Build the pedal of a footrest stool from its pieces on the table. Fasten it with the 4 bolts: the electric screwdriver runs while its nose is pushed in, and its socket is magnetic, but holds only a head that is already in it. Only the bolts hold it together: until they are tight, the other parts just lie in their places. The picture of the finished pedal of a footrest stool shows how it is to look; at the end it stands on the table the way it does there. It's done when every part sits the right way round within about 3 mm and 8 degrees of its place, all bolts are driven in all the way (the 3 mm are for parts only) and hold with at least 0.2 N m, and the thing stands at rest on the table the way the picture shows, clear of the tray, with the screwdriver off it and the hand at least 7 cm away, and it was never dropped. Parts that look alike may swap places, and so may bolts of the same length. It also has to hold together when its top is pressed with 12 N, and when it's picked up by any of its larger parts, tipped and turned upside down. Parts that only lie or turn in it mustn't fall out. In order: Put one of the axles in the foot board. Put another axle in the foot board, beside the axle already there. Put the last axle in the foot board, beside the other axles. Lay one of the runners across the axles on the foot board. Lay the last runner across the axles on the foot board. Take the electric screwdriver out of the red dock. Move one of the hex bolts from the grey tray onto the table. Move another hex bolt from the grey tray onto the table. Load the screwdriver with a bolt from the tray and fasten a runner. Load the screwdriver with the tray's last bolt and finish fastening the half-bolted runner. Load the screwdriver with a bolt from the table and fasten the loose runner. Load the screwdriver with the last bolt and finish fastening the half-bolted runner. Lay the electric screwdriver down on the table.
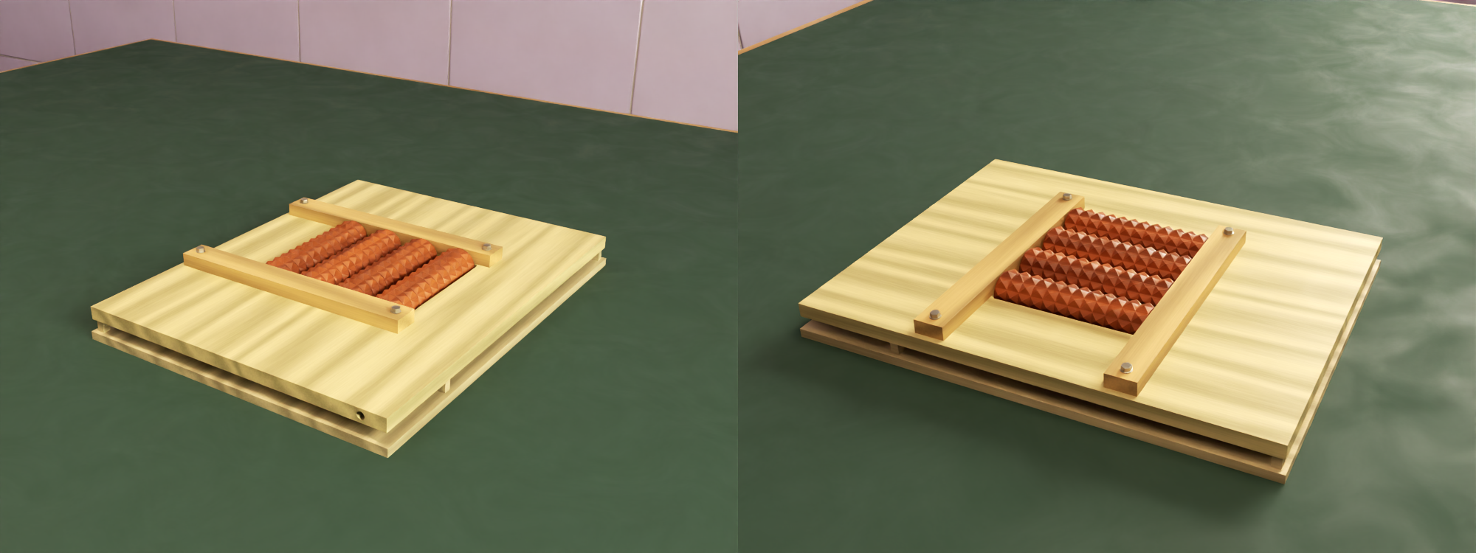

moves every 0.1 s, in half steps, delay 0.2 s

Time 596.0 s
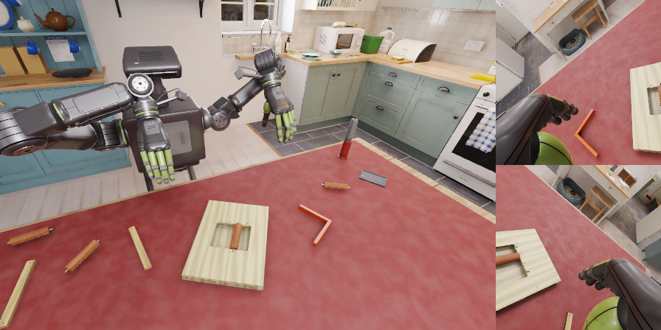C536 R444601384500600500544500410096t515488623i521606624m504606625r487607622l472604602e368568367 L524590421500600500456500590096t515512623i521394624m504394625r487393622l472396602e529565514

R498498500 L498498500
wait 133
R498494500 L496492499
R498482500e500484500 L496480499e500482500
R496468499e498468500 L498468500e502468500
R496458499e498456500 L498458500e502456500
R498450500e500450498 L498450500e500450500
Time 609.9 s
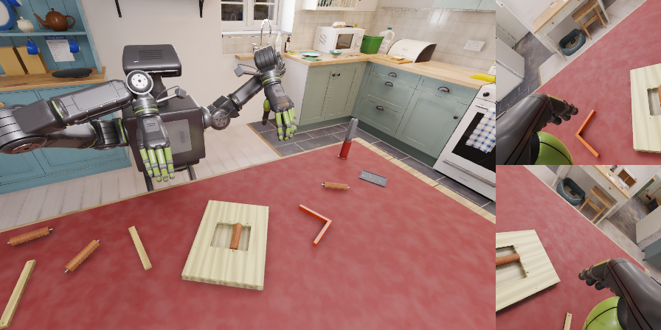C536 R444598384500600500544500410096t515488623i521606624m504606625r487607622l472604602e368567368 L524587421500600500456500590096t515512623i521394624m504394625r487393622l472396602e529563514

R498442500e500442498 L498440500e500440500
R498436500e500434498 L498434500e502434500
R498434500e501430494 L496432499e506428501
R496432499e502426490 L496432499e510424502
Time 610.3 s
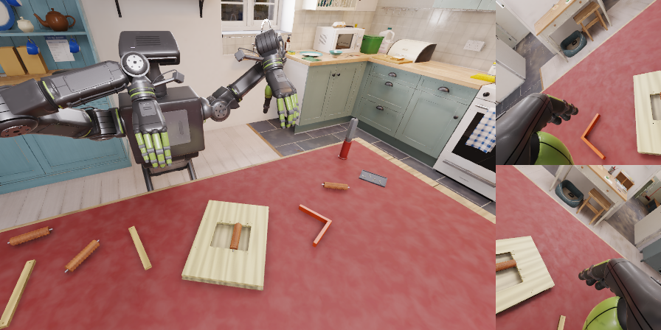C536 R444588384500600500544500410096t515488623i521606624m504606625r487607622l472604602e368556368 L524577421499600500456500590096t515512623i521394624m504394625r487393622l472396602e528552514

R496436499e503426486 L498434500e514424503
R496442499e504428482 L498440502e518426504
R498448500e506432481 L498448502e521430506
R498458500e507440477 L498460500e523438507
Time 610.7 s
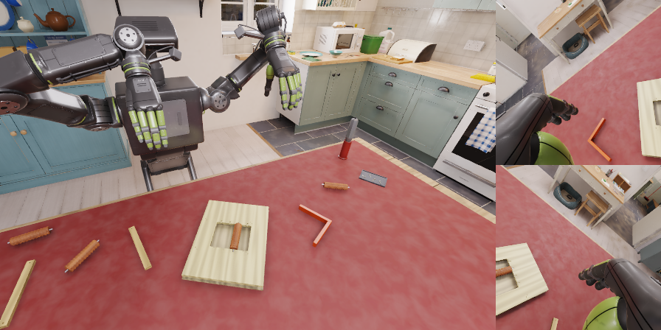C536 R444572384499600500543501410096t515488623i521606624m504606625r487607622l472604602e367543370 L524560420500600500456500590096t515512623i521394624m504394625r487393622l472396602e526540513

R496470499e505452476 L498470500e524450505
R496484499e504466478 L496484501e522464504
Re504480482 Le517478505
hold
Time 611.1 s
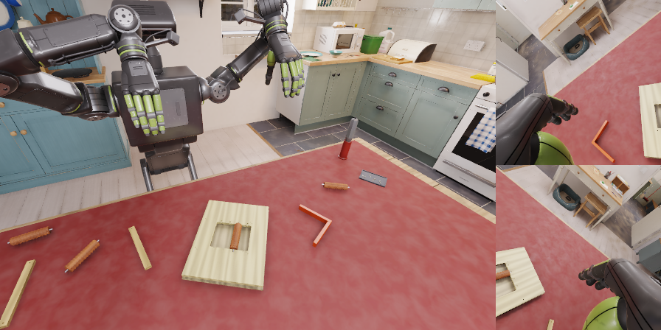C536 R444565384499600500544501410096t515488623i521606624m504606625r487607622l472604602e368534370 L524553421500600500456500590096t515512623i521394624m504394625r487393622l472396602e527530513

L498498500
hold
hold
hold
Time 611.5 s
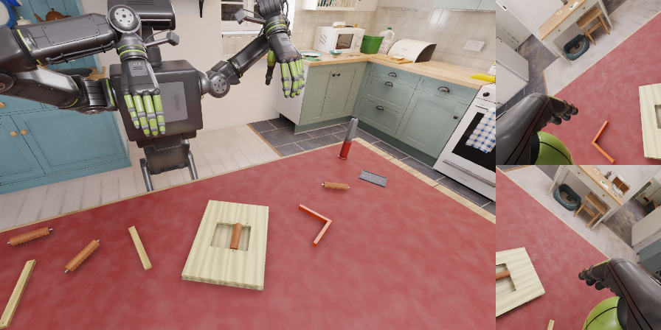C536 R444565383499600501544501410096t515488623i521606624m504606625r487607622l472604602e368531367 L524553420500600500456500590096t515512623i521394624m504394625r487393622l472396602e529528514

hold
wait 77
Li499500500m500508500r500503501
Li497500500m500530494r500525500l501510505
Li495500500m501553474r501555484l504540505
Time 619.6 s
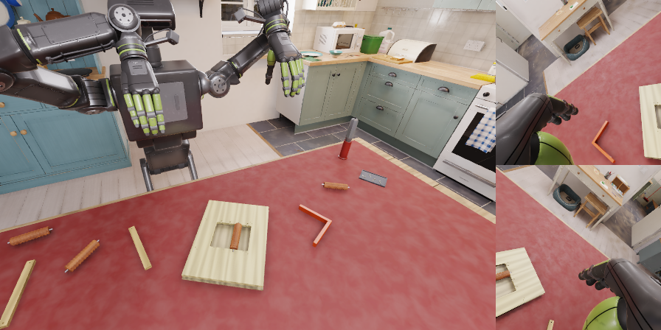C536 R444564384500600500544501410096t515488623i521606624m504606625r487607622l472604602e368531368 L524553420500600500456500590096t515512623i521394624m504394625r487393622l472396602e529527514

Li495500500m502551453r502559458l507562483
Lm502529457r502537446l506551456
Lm501509476r501512463l503524456
Lm500501492r501501485l500502474
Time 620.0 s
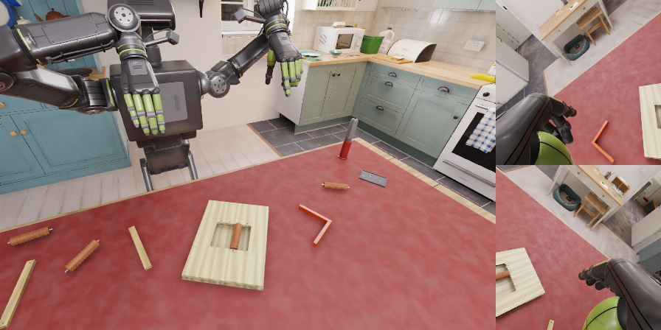C536 R444564384500600500544501410096t515488623i521606624m504606625r487607622l472604602e368531368 L524553420500600500456500590076t515512623i517395624m505448599r488448605l476438606e529527514

Lr501500496l500500494
Lm500500499l501500498
Lr500500499l501500498
hold
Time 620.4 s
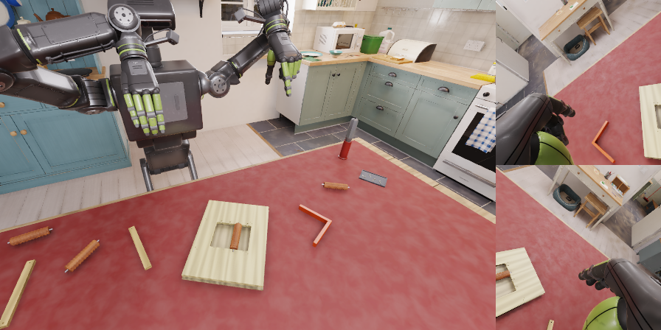C536 R444564384500600500544501410096t515488623i521606624m504606625r487607622l472604602e368531368 L524553420500600500456500590072t515512623i515395624m506456574r490460567l478462562e529527514

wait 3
Ri499500500m500492500r500498500
Ri497500500m500470494r500475500l501490505
Ri495500500m501447474r501445484l504460505
Ri495500500m502449453r502441459l507438483
Rm502471457r502462446l506449456
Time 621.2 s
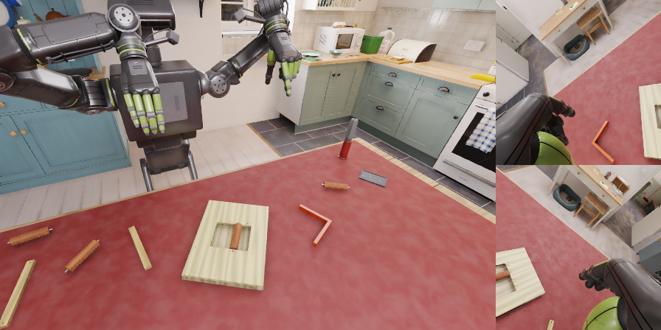C536 R444564384500600500544501410096t515488623i520606624m504594625r487599622l472602603e368531368 L524553420500600500456500590072t515512623i515395624m506456574r490460566l479461560e529527514

Rr501488462l503476456
Rl500498474
Rm500499498l500500494
Rr501500499l501500498
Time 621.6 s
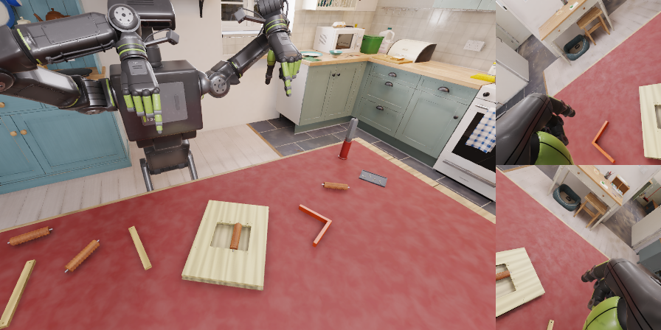C536 R444564384500600500544501410072t515488623i515605624m506544576r489540570l479538569e368531368 L524553420500600500456500590072t515512623i515395624m506456574r490460566l479461560e529527514

Rl501500498
Rl501500498
Rl500500499
Rl500501499
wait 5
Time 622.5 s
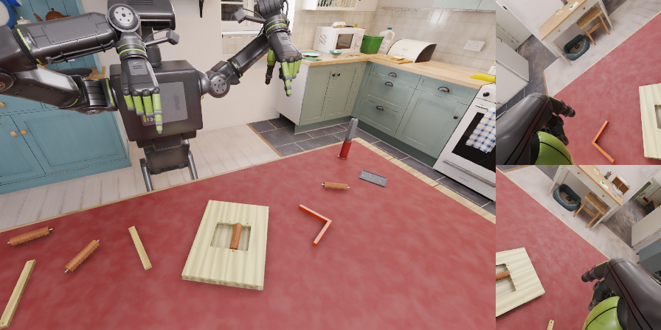C536 R444564384500600500544501410072t515488623i515605624m506543574r490540566l479539559e368531368 L524553420500600500456500590072t515512623i515395624m506456574r490460566l479461560e529527514

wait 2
R498500502
R497502504502500498500
R498504508509500496500
R499506514515500495500
R500512520522502492500
R501514527529502489500e488518489
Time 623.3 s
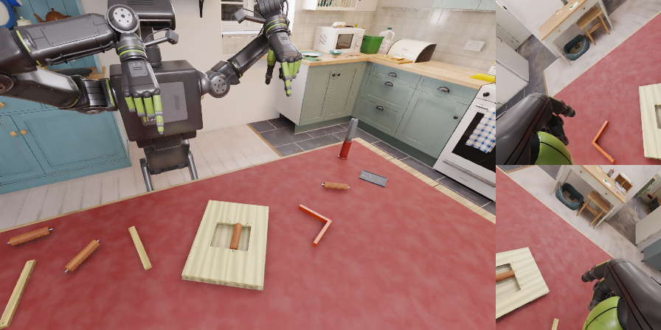C536 R444565385502600505544504410072t515488623i515605624m506543574r490540566l479539559e368532367 L524553421500600500456500590072t515512623i515395624m506456574r490460566l479461560e529527514

R501514535537504487500
R502512543544506486500
R502508549550508483500e480534488
R502500553558510483500
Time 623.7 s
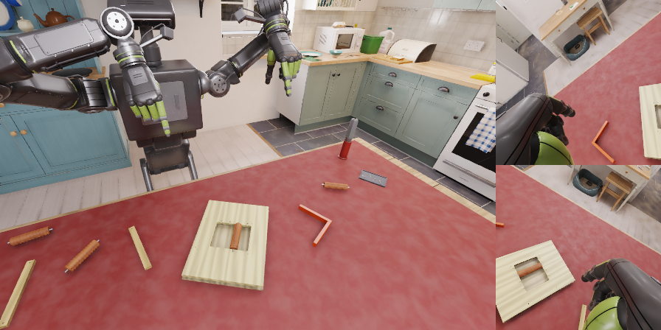C536 R446568393510595529542522412072t515488623i515605624m506543574r490540566l479539559e366536365 L524553420500600500456500590072t515512623i515395624m506456574r490460566l479461560e529527514

R499490557566512485500
R499480559574516486500e470546488
R497468556580520487500
R494452552586522489500
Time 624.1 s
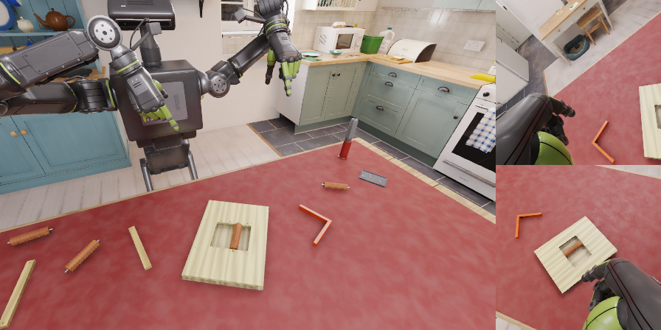C536 R447567406524571566540555427072t515488623i515605624m506543574r490540566l479539559e361545362 L524553420500600500456500590072t515512623i515395624m506456574r490460566l479461560e529527514

R492438541593526492500
R489424526601528496500
R486414507608528501500
R485408485611528506500
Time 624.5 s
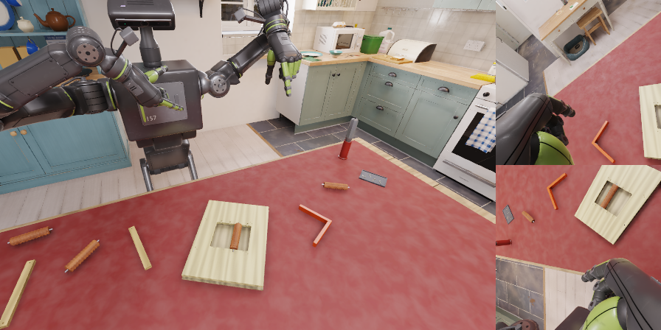C536 R447553417543514589534589470072t515488623i515605624m506543574r490540566l479539559e354556360 L524552420500600500456500590072t515512623i515395624m506456574r490460566l479461560e529527514

R483406460617528509500
R481410433622528514500
R478422408627524517500
R475440389631522518500
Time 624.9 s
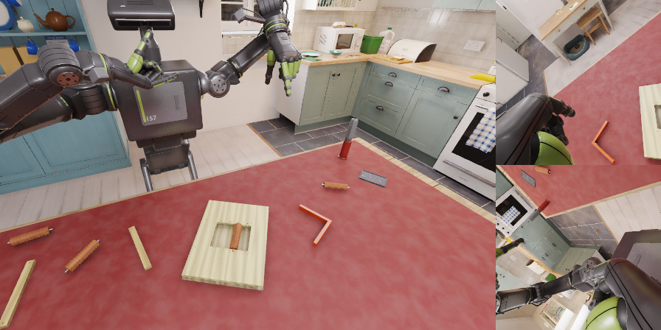C536 R445531411562449559530586542072t515488623i515605624m506543574r490540566l479539559e343569362 L524552420500600500456500590072t515512623i515395624m506456574r490460566l479461560e529527514

R472464372633520520500
R468490363635516519500
R467516359637514519500
R465546360637514517500
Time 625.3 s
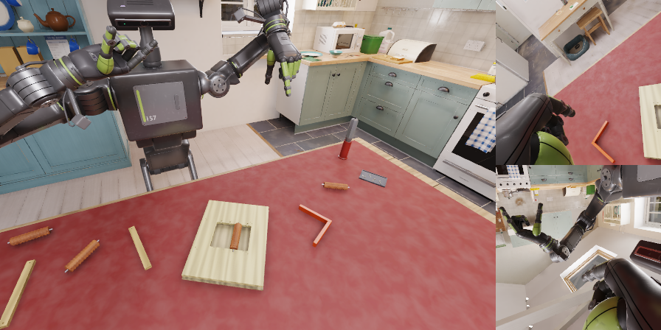C536 R440520382577438485533518593072t515488623i515605624m506543574r490540566l479539559e330579368 L523552420500600500456500590072t515512623i515395624m506456574r490460566l479461560e529527514

R459572367638516515500
R456598383634518514500
R453620399632520514500
R450636421624524514500e463502542
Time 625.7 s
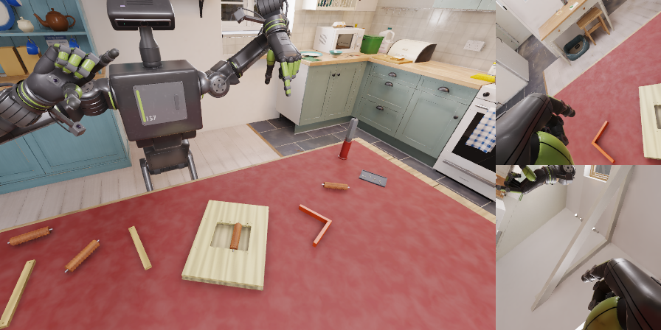C536 R432534350577494437545435561072t515488623i515605624m506543574r490540566l479539559e318583378 L523552420500600500456500590072t515512623i515395624m506456574r490460566l479461560e529527514

R449640441606528519500e473508535
R449636459583526525500e480510527
R453626470560520528500e486514520
R453616478543516531500e493524515
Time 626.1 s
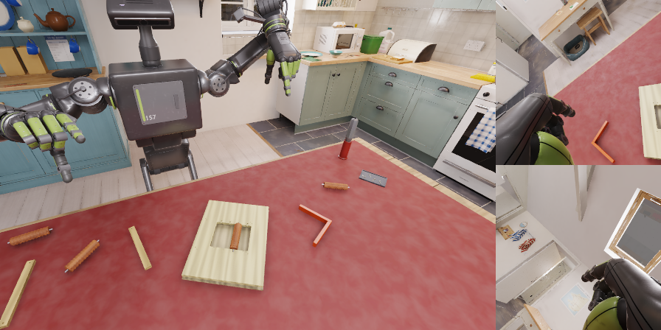C536 R422562336565551444557418492072t515488623i515605624m506543574r490540566l479539559e310584387 L523552420500600500456500590072t515512623i515395624m506456574r490460566l479461560e529527514

R452604484528510532500e497528516
R453602491520504533500e496530518
R452596497516500532500e496530518
R449590502517498530500e496532520
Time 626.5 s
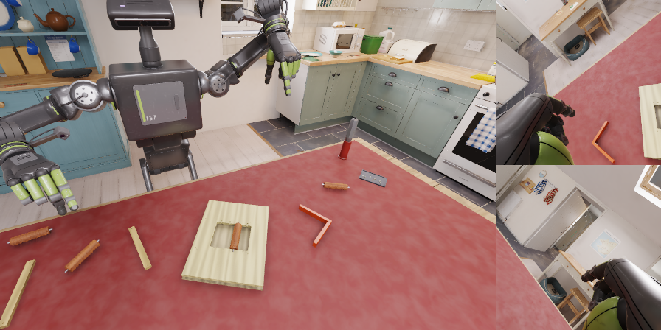C536 R409593331542583462571444457072t515488623i515605624m506543574r490540566l479539559e308588391 L523552420500600500456500590072t515512623i515395624m506456574r490460566l479461560e529527514

R449584508517494528500e498530522
R448578514517492526500e496524522
R449572518516492524500e493522523
R451566523514490521500e493520523
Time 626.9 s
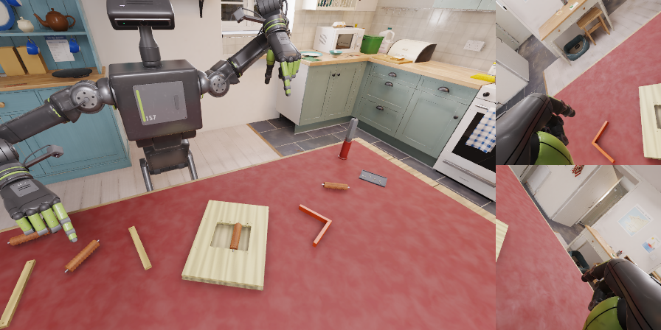C536 R398613332524594474583467454072t515488623i515605624m506543574r490540566l479539559e307595396 L523552420500600500456500590072t515512623i515395624m506456574r490460566l479461560e529527514

R452558525515490519500e493514525
R456552528515490517500e493512523
R460546527514490513500
R462540525512492511500e494508519
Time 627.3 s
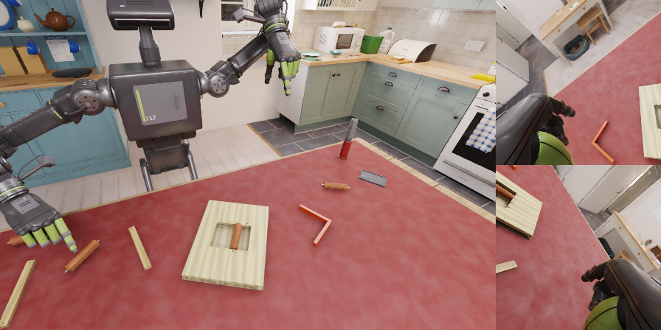C536 R387627337512598485589483457072t515488623i515605624m506543574r490540566l479539559e305600401 L523552420500600500456500590072t515512623i515395624m506456574r490460566l479461560e529527514

R467532524510492510500
R471526523509492508500
R476522520509494506500
R481516515507494505500
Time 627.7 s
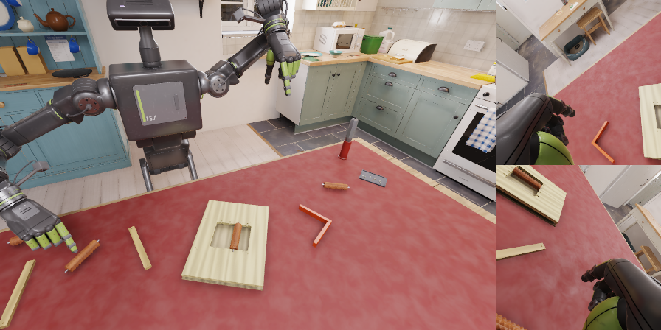C536 R378637343504600495593495463072t515488623i515605624m506543574r490540566l479539559e304602406 L523552420500600500456500590072t515512623i515395624m506456574r490460566l479461560e529527514

R487510512505496505500
R492506509504498503500
R495502503
hold
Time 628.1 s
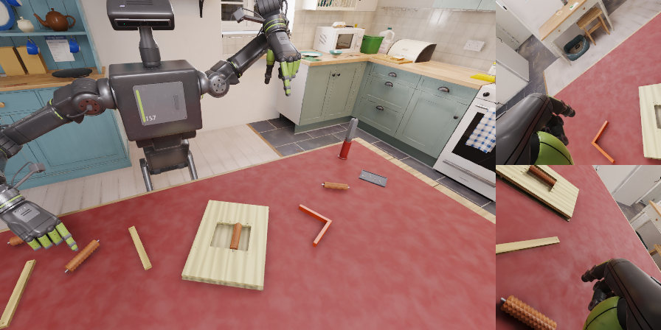C536 R374640347500600500594500467072t515488623i515605624m506543574r490540566l479539559e303602409 L523552420500600500456500590072t515512623i515395624m506456574r490460566l479461560e529527514

hold
hold
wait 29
R502506500t500508502i500486502
R502526502t500512502i500483502
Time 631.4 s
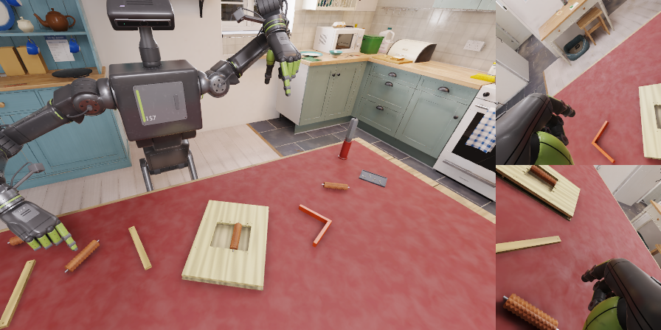C536 R373640347500600501594500467072t515488623i515605624m506543574r490540566l479539559e303602409 L523552420500600500456500590072t515512623i515395624m506456574r490460566l479461560e529527514

R502546502t500511501i500485501
R502558502500498500500t500511500i500489500
R502554500t500509500i500489500
R502538500t500510500i500489500
